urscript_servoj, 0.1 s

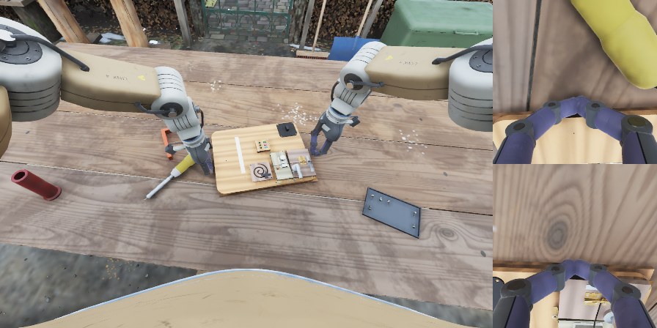R joints 90 12 -125 51 -55 27 -54, 500 -223 32, -3 14 -99, -98 -18 0, 0, tips 0 -6 145, 0 4 146. L joints 93 5 -128 74 -46 13 -7, 442 114 17, 2 -13 -99, 99 16 0, 0, tips 0 6 143, 0 -1 141. Torso joints 485. Base. Head 0 57. Camera 94 -1 581, 54 0 -84, 0 -100 0
servoj([1.5744, 0.2152, -2.1850, 0.8911, -0.9586, 0.4691, -0.9339]) # right
rq_move(255) # right
set_thumb([0.000, -0.006, 0.145]) # right
set_index([0.000, 0.004, 0.146]) # right
servoj([1.6314, 0.0920, -2.2383, 1.2934, -0.7979, 0.2187, -0.1230]) # left
rq_move(255) # left
set_thumb([0.000, 0.006, 0.143]) # left
set_index([0.000, -0.001, 0.141]) # left
set_torso([0.485])
set_base([0.000, 0.000, 0.0000])
set_head([-0.0012, 0.9943])

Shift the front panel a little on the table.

servoj([1.5738, 0.2078, -2.1840, 0.8867, -0.9602, 0.4697, -0.9301]) # right
set_thumb([0.000, 0.023, 0.127]) # right
set_index([0.000, -0.037, 0.114]) # right
servoj([1.6285, 0.0837, -2.2375, 1.2837, -0.7990, 0.2218, -0.1225]) # left
set_thumb([0.000, -0.017, 0.129]) # left
set_index([0.000, 0.029, 0.119]) # left
set_base([0.000, 0.000, 0.0002])
